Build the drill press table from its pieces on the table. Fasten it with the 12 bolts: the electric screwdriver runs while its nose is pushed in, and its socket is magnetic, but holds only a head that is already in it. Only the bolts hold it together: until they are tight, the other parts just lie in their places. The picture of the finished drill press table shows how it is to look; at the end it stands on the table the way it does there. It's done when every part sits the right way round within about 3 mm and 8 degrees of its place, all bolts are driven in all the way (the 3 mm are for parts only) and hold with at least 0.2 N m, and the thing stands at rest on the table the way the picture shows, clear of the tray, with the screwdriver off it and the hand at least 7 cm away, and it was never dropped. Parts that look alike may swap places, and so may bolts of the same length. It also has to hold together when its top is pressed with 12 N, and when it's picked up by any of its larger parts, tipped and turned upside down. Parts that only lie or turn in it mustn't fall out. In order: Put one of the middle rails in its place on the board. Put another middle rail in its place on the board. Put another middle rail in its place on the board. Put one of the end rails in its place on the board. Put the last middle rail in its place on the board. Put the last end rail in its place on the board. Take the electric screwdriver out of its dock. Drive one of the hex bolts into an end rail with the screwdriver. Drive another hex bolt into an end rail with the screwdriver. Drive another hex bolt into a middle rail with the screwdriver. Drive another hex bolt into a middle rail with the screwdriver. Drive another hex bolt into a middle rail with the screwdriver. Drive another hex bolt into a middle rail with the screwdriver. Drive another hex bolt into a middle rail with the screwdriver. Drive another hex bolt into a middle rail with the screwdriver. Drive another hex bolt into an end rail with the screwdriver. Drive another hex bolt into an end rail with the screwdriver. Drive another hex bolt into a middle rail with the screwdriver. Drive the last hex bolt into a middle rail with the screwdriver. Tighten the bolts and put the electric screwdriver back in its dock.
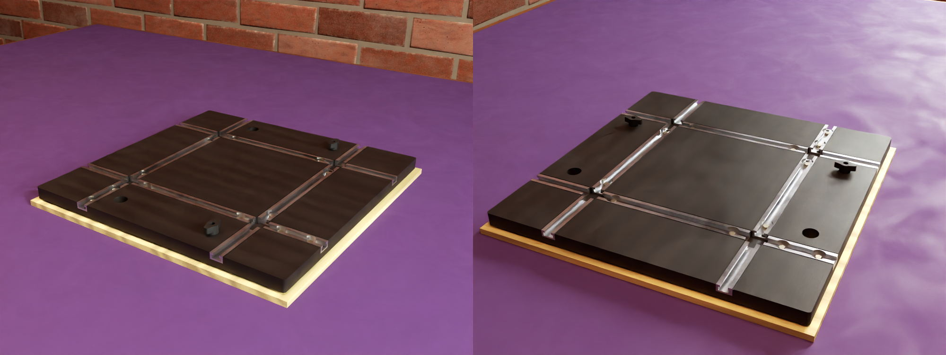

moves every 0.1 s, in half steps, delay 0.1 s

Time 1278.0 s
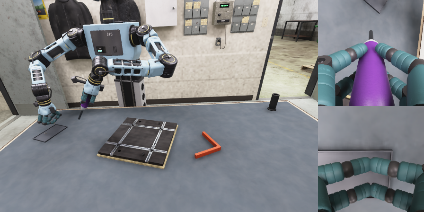C527 R337628459488599504536500593000t519494607i519505607m481505607r481494608e310547521 L405585439443579523480460590009t519513630i519488629m481490629r481511629e508549454

L475546501551456519500i502520490m502517491r502482491
L473548502554458517500i502520490m502517492r502482491
L471550502556460518500i502520490m502517492r502482491
L469552504558462516500i502520490m502517492r502482491
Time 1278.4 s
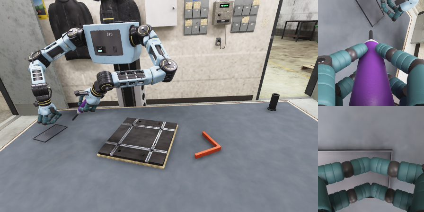C527 R337628459488599504536500593000t519494607i519505607m481505607r481494608e310547521 L400593438429565528466434567009t519513630i519488629m481490629r481511629e508557459

L469554504560464517500i502520490m502517491r502482491
L464558505560468515500i502520490m502517491r502482491
L462560506560472515500i502520490m502517491r502482491
L460560508560474515500i502520490m502517491r502482491e444544523
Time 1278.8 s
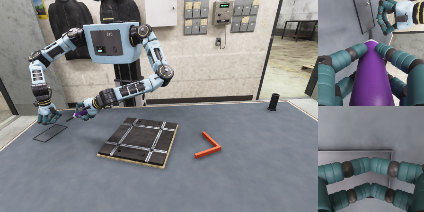C527 R337628459488599504536500593000t519494607i519505607m481505607r481494608e310547521 L395602438418547532463413532009t519513630i519488629m481490629r481511629e504565464

L457554509557478512500i502520490m502517491r502482491
L455546511549482510500i502520490m502517491r502482491
L456536513539488508500i502520490m502517491r502482491
L461528512527492506500i502520490m502517491r502482491
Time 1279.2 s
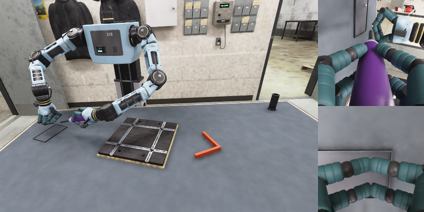C527 R337628459488599504536500593000t519494607i519505607m481505607r481494608e310547521 L387611439411531535467406499009t519512630i519488629m481490629r481511629e495571468

L471520512516496503500i502520490m502517491r502482491
L479512512i502520490m502517491r502482491
L488504510502498500500i502520490m502517491r502482491
Li502520490m502517491r502482491
